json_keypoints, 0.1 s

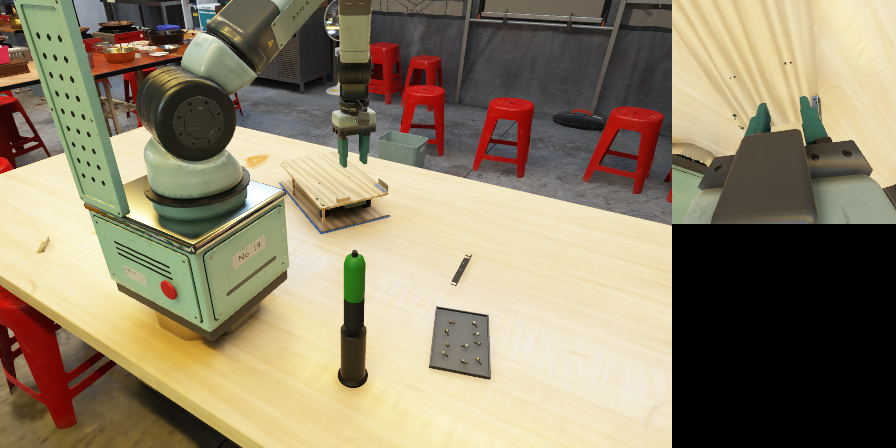R 474 -38 138, 0 0 -100, 82 -58 0, 44. Camera -430 -567 579, 72 46 -51, 54 -84 -1
{"arm": {"points": [474.2, -37.7, 258.0, 448.3, -19.3, 137.9, 500.7, -56.1, 138.0]}}

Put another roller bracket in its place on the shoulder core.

{"arm": {"points": [454.0, 6.7, 273.0, 428.4, 26.1, 153.0, 479.4, -12.6, 152.9]}}
